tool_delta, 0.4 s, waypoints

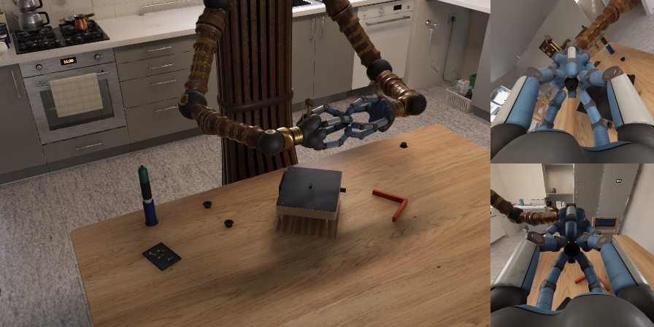R 307 743 1485, 90 0 43, 30 71 -64, 28, tips 0 -26 178, 24 0 179, 0 22 179, -23 0 180. L 328 742 1497, -90 0 -43, -43 0 90, 43, tips 0 31 179, 32 0 179, 0 -31 179, -32 0 179. Base. Camera 1832, -2 51 86, 100 4 0

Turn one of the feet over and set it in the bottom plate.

R504521459480485508485t500506497i487501494m500491495r513500494 L461538370500466500501t500500500i499500500m500500500r499500500
